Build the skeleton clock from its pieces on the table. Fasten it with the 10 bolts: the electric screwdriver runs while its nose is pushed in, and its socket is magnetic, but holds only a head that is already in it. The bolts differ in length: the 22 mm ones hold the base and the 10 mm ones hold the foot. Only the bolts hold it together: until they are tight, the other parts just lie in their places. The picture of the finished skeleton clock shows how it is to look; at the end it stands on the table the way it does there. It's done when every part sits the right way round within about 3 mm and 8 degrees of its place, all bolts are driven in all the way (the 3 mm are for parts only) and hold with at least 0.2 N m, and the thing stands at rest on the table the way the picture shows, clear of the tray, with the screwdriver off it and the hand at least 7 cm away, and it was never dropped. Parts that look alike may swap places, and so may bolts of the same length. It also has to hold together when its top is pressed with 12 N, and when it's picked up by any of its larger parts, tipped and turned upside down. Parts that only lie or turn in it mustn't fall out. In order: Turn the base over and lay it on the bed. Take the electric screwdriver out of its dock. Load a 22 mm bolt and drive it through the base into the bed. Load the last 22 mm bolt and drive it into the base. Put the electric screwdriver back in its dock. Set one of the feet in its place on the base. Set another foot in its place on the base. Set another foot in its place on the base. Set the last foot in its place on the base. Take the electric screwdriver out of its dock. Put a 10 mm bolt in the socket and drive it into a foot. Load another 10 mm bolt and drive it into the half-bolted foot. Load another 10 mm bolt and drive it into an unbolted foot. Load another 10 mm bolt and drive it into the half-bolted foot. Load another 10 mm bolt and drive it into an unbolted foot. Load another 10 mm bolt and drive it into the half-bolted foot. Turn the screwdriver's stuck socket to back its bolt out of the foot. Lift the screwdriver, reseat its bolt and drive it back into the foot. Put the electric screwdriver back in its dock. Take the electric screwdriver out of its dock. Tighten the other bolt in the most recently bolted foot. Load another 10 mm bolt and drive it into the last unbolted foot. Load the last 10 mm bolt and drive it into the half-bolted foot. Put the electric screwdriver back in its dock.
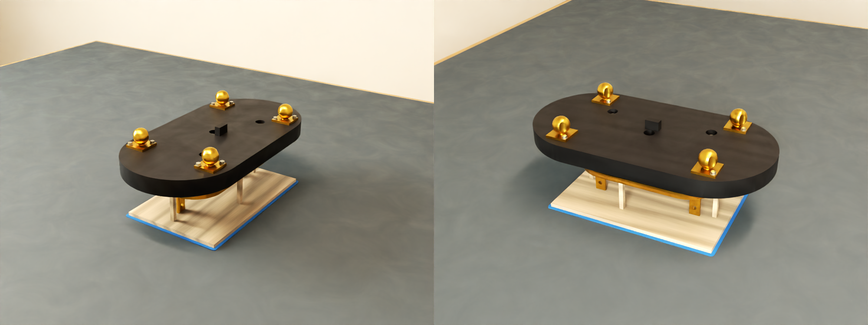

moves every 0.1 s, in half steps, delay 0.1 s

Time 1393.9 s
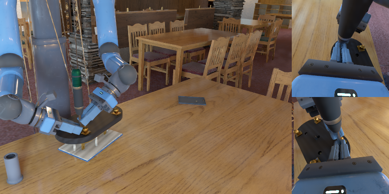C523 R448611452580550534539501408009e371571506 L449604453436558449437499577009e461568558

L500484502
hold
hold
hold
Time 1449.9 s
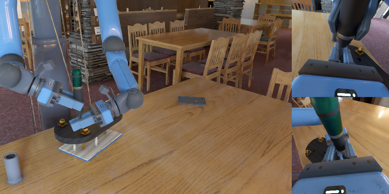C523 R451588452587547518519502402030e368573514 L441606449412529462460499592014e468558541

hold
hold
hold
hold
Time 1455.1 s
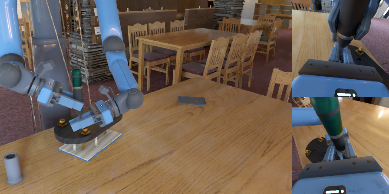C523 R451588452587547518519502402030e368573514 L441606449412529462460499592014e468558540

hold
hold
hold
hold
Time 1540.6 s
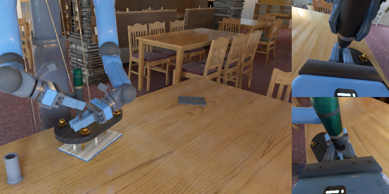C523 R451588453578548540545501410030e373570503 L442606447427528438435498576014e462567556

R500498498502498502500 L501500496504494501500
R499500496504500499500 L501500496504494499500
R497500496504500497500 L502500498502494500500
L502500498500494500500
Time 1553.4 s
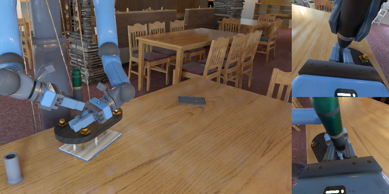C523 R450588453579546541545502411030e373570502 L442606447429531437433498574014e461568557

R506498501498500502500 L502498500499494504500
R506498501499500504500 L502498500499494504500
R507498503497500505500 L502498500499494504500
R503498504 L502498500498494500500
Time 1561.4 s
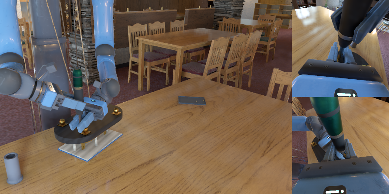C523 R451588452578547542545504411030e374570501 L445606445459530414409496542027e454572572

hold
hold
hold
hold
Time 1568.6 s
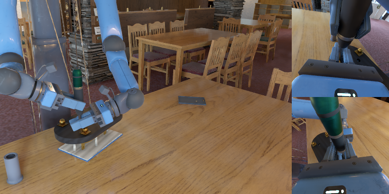C523 R451588452578547541545504411030e374570501 L441606449412529463460496592014e468557540

hold
hold
hold
hold
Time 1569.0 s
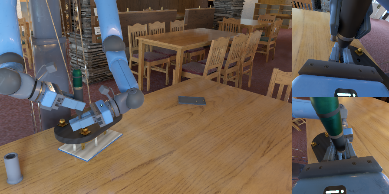C523 R451588452578547541545504411030e374570501 L441606449412529463460496592014e468557540

hold
hold
hold
hold
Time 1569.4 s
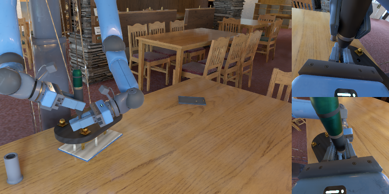C523 R451588452578547542545504411030e374570501 L441606449412530463460496592014e468557540

R498498502500500498500 L500500500500498498500
R496498503499500496500 L500500498500496498500
R496498503497500494500 L500500500498494498500
R497498507493498495500 L500498500495494497500
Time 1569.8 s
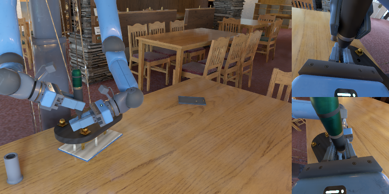C523 R450588452579546541545503411030e374570502 L441606449413530462459497591014e468558541

R499498506491498497500 L500498500496494501500
R503498506492500501500 L500498500496494503500
R505500505494500503500 L500498498499496504500
R507500503497500505500 L500498498501496504500
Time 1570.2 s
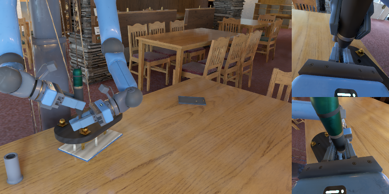C523 R451588453578548540545501411030e373570503 L441606449414529457455499589014e467561544

R506500501501498504500 L500498498502494502500
R504500497503498504500 L500500498504494501500
R502500498504500499500 L500500498502496500500
R497500496503500495500 L498500498502496498500
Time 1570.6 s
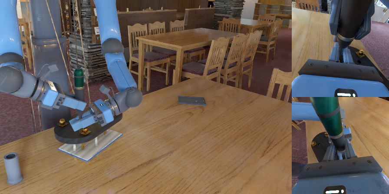C523 R451588453577549541545504411030e374569501 L442606449415528455452496587014e466561545

R494500499501500492500 L498500498499494496500
R492500501499500492500 L498500500497494496500
R495500505497500492500 L498500500498494498500
R497500507493500495500 L500500500496496499500
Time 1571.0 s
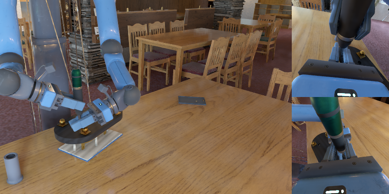C523 R450588453579546541545503411030e373570501 L442606448418531451448497585014e465563548

R499498508492500499500 L500498500496496501500
R503500508492500501500 L500498500496494503500
R505500505495498505500 L502498498499494504500
R507500503499498506500 L502500498501494504500
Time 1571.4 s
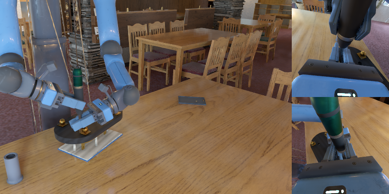C523 R451588453578548540545501411030e373570503 L442606448420528447445499583014e464564551

R506500501 L502500498503494504500
R504500499503500504500 L500502498504496501500
R500500498504500499500 L500502498504496499500
R495498497503500495500 L498502498502494498500
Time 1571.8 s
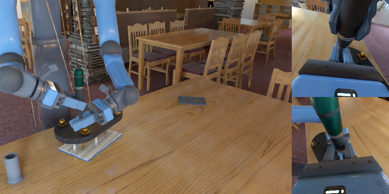C523 R451588453577549541545504411030e374570502 L442606448421528445442496581014e464565551

R494498499501500494500 L498502498501494496500
R494498501499500492500 L498500500499496496500
R497498505497500492500 L498500500498494498500
R497498507493500495500 L500500500496494499500
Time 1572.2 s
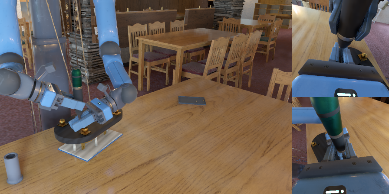C523 R450588453579546541545503411030e373570502 L442606447424531442439497579014e463566554

R501500508492498499500 L500500500496494501500
R503500508492498501500 L502500500496494503500
R505500505494498503500 L502500498499496504500
R507502503499500504500 L502500498501496504500
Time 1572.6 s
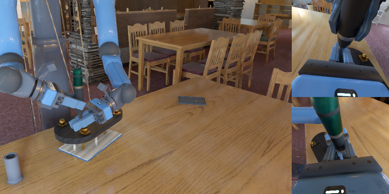C523 R451588453578548540545501411030e373570503 L442606447427528438435499576014e462567556

R506502501501500506500 L500500498503494504500
R504502499503498504500 L500500498504494501500
R500500498504498499500 L500502498504494499500
R496500499503500495500 L498502498504494497500
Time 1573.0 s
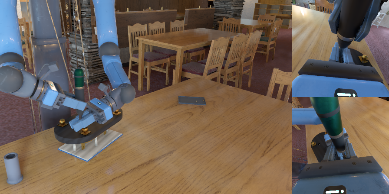C523 R451588453577549541545504411030e374570501 L443606447428528436433496574014e461568557

R494498501501500494500 L498502500501494496500
R492498503499500492500 L498502500499496496500
R495498505497500492500 L500502502498496498500
R495500509495500495500 L500500502496494501500
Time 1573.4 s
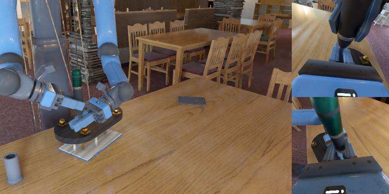C523 R450588453579546541545502411030e373570502 L443606447432531434430498571014e460569559

R499500508494500499500 L502500502496494503500
R501500508494498503500 L502500502499494504500
R503500506497498505500 L502500500501494504500
R505500503499498506500 L502500500501494504500
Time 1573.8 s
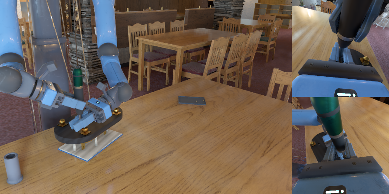C523 R451588453578548540545501411030e373570503 L443606447434528430427498568014e459569561

R504500499501498506500 L502500498503494504500
R502500498503500504500 L502500498504494501500
R499498496504500499500 L500500498504494499500
R495498497503500495500 L500502500502496498500
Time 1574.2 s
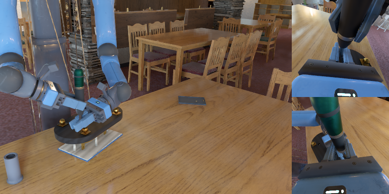C523 R451588453577548541545504411030e374570502 L443606446437529428424496565014e459570562

R494498501501500494500 L500502500501496496500
R492498503499500492500 L500502500499494496500
R493498505497500492500 L500500500498494498500
R495498507493500495500 L502500500496494501500
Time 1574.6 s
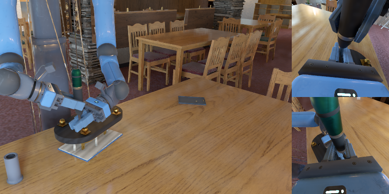C523 R450588453579546541545502411030e373570502 L443606446440531426422498562014e458570564

R499498508494498499500 L502500500496494503500
R501498508494498501500 L502498500499494504500
R503498506495498505500 L502500500501494504500
R505498503497498507500 L502500500501496506500
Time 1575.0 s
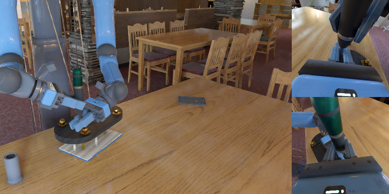C523 R451588453578548540545501411030e373570503 L444606446443528423419498559014e457571566

R504498501501500506500 L500500500503496504500
R502498500503500504500 L500500498504494501500
R498498498504498499500 L500500498504494499500
R496498499503498495500 L498500500504496497500
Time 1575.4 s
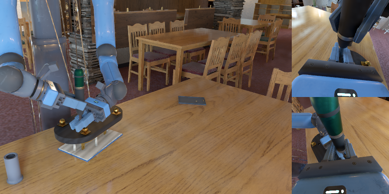C523 R451588453577549541545504411030e374570502 L444606446446529421417495556014e457571567

R494498501501500494500 L498500500502496498500
R494498503499500492500 L498498500500494498500
R495496505497500492500 L500498500498494498500
R497496507495500495500 L500498502496494501500
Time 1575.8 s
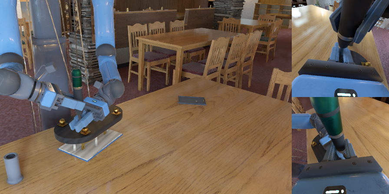C523 R450588453579546541545503411030e373570502 L444606446450531419415498552014e456572569

R499498508493500497500 L500498502496494503500
R501498508492500501500 L502498500499496504500
R505498505495498505500 L502500500499496506500
R507498503497498505500 L504500497501494506500
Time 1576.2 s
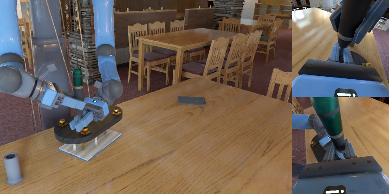C523 R451588453578548539545501410030e373570503 L444606446452528417413498549014e455572570

R504498499501498504500 L502500498505494503500
R501498496504498501500 L502500498504496501500
R499498496504500499500 L502500498504496499500
R495498497503500495500 L502498498502494498500
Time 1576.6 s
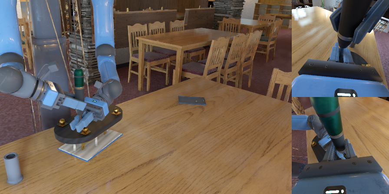C523 R451588453577548542545504411030e374569501 L445606445455529416411495546014e455572571

R496498499501500494500 L502498500500494498500
R496500501 L502498500500494500500
hold
R500500500500500500500
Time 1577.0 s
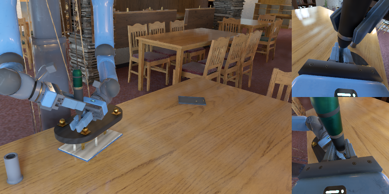C523 R451588452578546542545504411030e374569501 L445606445459530414409497542014e454572572

hold
hold
hold
hold
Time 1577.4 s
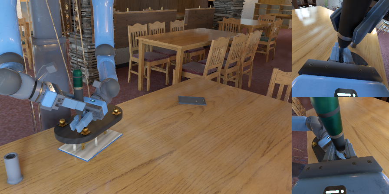C523 R451588452578547542545504411030e374569501 L445606445459530414409496542014e454572572

hold
hold
hold
L502500500500500502514
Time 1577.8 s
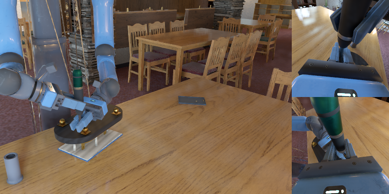C523 R451588452578546542545504411030e374569501 L445606445459530414409496542014e454572572

L502500500500500502505
hold
hold
hold
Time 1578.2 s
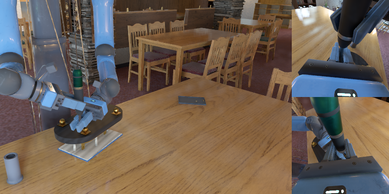C523 R451588452578546542545504411030e374569501 L445606445459530414409496542019e454572572

hold
L500498502
hold
L498500500500506500500
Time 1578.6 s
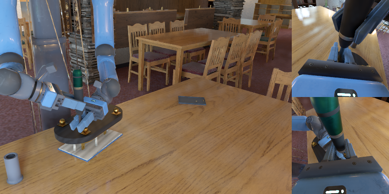C523 R451588452578546542545504411030e374569501 L445606445459530414409495542019e454572572

L494502501500518500500
L492500503500528500500
L493500505500532500500
L493500507500532500500
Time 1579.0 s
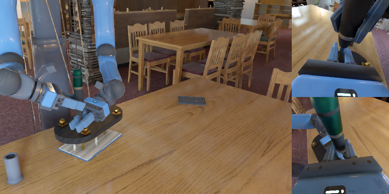C523 R451588452578546542545504411030e374569501 L444606446446530421417496555019e456572568

L493500507500532500500
L493498507500532500500
L493498505500532500500
L493500505500532500500
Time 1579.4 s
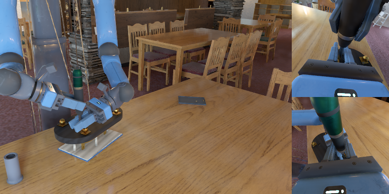C523 R451588452578546542545504411030e374569501 L443606447429530436432496573019e460568559

L495500507500532500500
L497500509500532500500
L497498509500532498500
L495498509502528498500
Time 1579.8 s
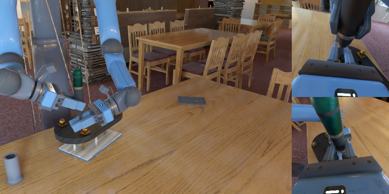C523 R451588452578546542545504411030e374569501 L442606448416529455452497588019e466562547

L497498505502516500500
hold
L500500502500500500500
L500498502500498500481
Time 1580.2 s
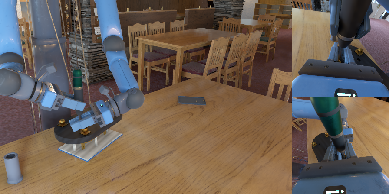C523 R451588452578546542545504411030e374569501 L441606449412530464461496592019e468557539

L500500500
L500500500500500500500
hold
hold
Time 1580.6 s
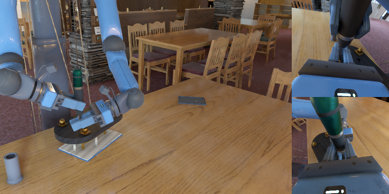C523 R451588452578546542545504411030e374569501 L441606449412530463460496592014e468557540

hold
hold
hold
hold
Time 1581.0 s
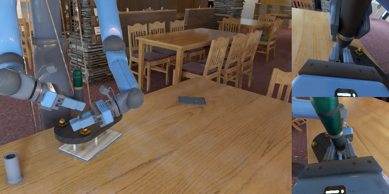C523 R451588452578547542546504411030e374569501 L442606449412529463460496592014e468557540

hold
hold
hold
hold
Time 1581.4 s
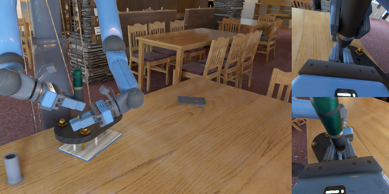C523 R451588452578546542545504411030e374569501 L441606449412530463460496592014e468557540

hold
hold
hold
hold
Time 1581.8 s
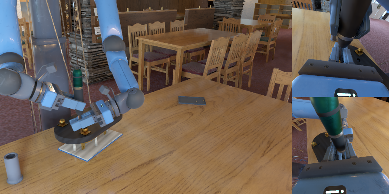C523 R451588452578547542546504411030e374569501 L442606449412529463460496592014e468557540

hold
hold
R496498503497500496500 L498500500498498498500
R497498505495500497500 L498498500498496498500
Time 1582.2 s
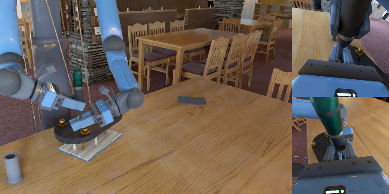C523 R451588452578546542546504411030e374569501 L441606449412530463460496592014e468557540

R499498508492500499500 L500498500496494499500
R503498508492500501500 L500498500496494501500
R507500505497500505500 L500498498499494504500
R508500499501500506500 L499498496503494504500
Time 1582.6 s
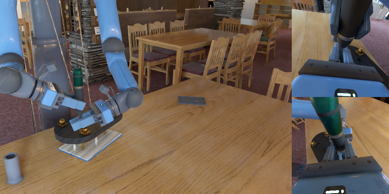C523 R451588453578548540545502411030e373570503 L442606449413529459457498590014e467560543

R501500496504498501500 L497498496504494499500
R495500497503498493500 L495500497503494495500
R492500501498500490500 L496500499499494494500
R495500505495502493500 L496498499495494497500
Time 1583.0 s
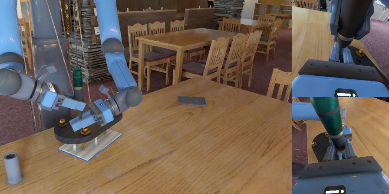C523 R451588452578546542546504411030e374569501 L442606449416531456453496588014e466561545

R501498508492500499500 L498498500494496501500
R505498507492500503500 L500498500495496505500
R509498503497500507500 L500498498499494506500
R508496497501498506500 L497500496503494504500
